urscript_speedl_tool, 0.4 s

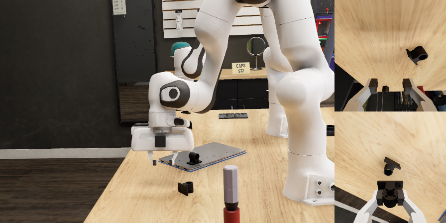R 62 493 2297, 0 100 0, 60 0 -80, 23. L -40 500 1512, -4 95 -31, 99 -1 -15, 44. Camera 600, -1 22 98, 100 5 0

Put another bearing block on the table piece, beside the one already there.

speedl(in_tool([-0.143, 0.148, 0.001, 0.00, 0.00, 0.67]), a=5) # right
rq_move(255) # right
speedl(in_tool([-0.193, -0.034, 0.058, 0.12, 0.51, 0.68]), a=5) # left
rq_move(115) # left
